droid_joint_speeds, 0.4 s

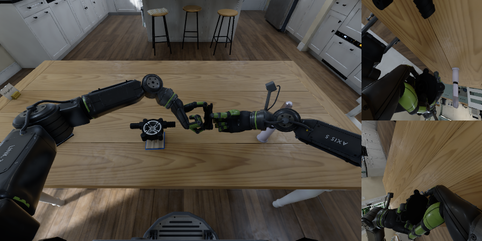R joints 56 67 -72 117 -72 28 -83, 443 -104 201, -1 100 1, 60 1 -80, 70, tips 15 -12 123, 16 103 125, 6 43 74, -10 40 66, -21 39 59. L joints 74 25 -82 86 131 -59 154, 441 -101 202, 2 -100 -2, 62 0 78, 22, tips 16 -22 107, 17 -72 107, 6 -45 62, -10 -43 56, -22 -42 51. Torso joints 387. Base. Head 0 50. Camera 100 -1 591, 64 0 -77, 0 -100 0

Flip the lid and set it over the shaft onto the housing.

[0.00, 0.00, 0.00, 0.00, 0.00, 0.00, 0.00, 0.36, 0.000, 0.016, 0.002, -0.001, -0.013, 0.004, 0.000, 0.000, 0.000, 0.000, 0.000, 0.000, 0.000, 0.000, 0.000, 0.00, 0.00, 0.00, 0.00, 0.00, 0.00, 0.00, 0.93, 0.000, 0.000, 0.000, 0.000, 0.000, 0.000, 0.000, 0.000, 0.000, 0.000, 0.000, 0.000, 0.000, 0.000, 0.000, 0.000, 0.000, 0.000, 0.000, 0.00, 0.00]
